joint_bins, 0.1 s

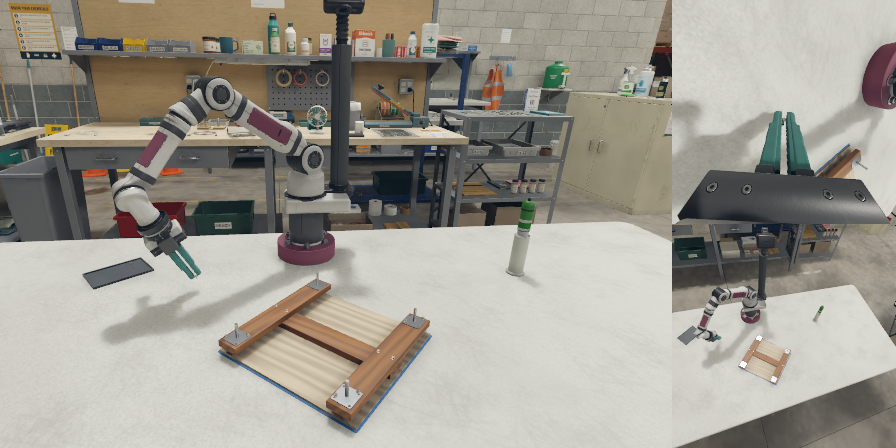R joints 57 50 90 -23 79 -98, 185 -287 809, -26 37 -89, -28 86 44, 6. Camera 1093 -66 1278, -92 13 -36, 13 99 2

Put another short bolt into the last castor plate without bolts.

123 130 125 132 135 141 0
